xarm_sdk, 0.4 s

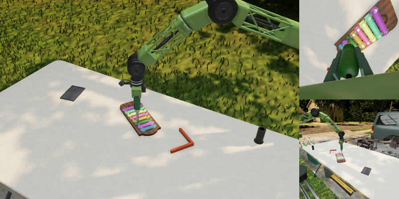R 1047 201 141, -1 0 -100, 13 -99 0, 35. Base. Camera 812 1473 1123, 11 -80 -59, -99 -14 1
arm.set_servo_cartesian([1047.3, 200.8, 140.5, -179.9, 0.5, 7.7])
arm.set_gripper_position(290)
base.move(0.0, 0.0, 0.0)

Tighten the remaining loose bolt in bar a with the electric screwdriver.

arm.set_servo_cartesian([1046.2, 200.8, 135.6, -179.6, 0.5, 7.7])
arm.set_gripper_position(166)
